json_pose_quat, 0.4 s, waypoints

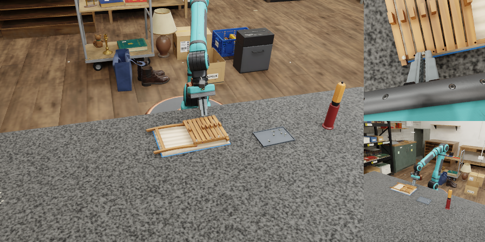R 433 -219 48, 43 -13 -89, -28 -96 1, 6. Base. Camera 1378 -928 855, -69 43 -58, 53 85 0
{"arm": {"position": [0.433, -0.219, 0.048], "rotation": [0.036, 0.964, -0.135, 0.227], "gripper": 0.006}, "base": [0.000, 0.000, 0.000]}

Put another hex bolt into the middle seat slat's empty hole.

{"arm": {"position": [0.432, -0.219, 0.047], "rotation": [0.036, 0.964, -0.135, 0.228], "gripper": 0.000}}
